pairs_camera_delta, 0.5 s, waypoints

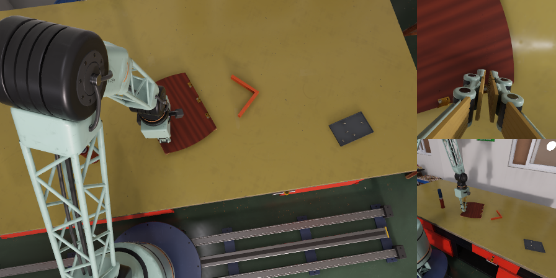R -161 -9 1232, 2 30 95, 3 95 -30, 6. Base. Camera 1235, -1 -30 -95

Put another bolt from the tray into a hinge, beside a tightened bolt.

position x=-5 y=+5 z=+14 rotation rx=+0.1 ry=-0.2 rz=-0.1 grip=-6 | base forward=+0 left=+0 turn_left=+0.0
